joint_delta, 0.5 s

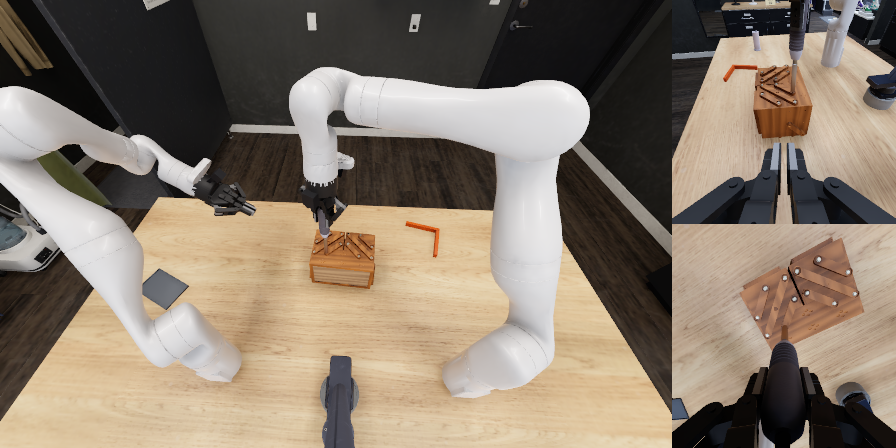R joints 31 30 -39 71 18 84 -97, 356 63 1076, -1 1 -100, -50 -87 0, 29. L joints -42 39 -19 97 -36 88 139, 426 301 1019, -15 -87 -47, -98 18 0, 5. Camera -84 4 1581, 64 4 -77, 6 -100 0

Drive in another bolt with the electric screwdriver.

R494499499512499487502491 L500500500500500500500503
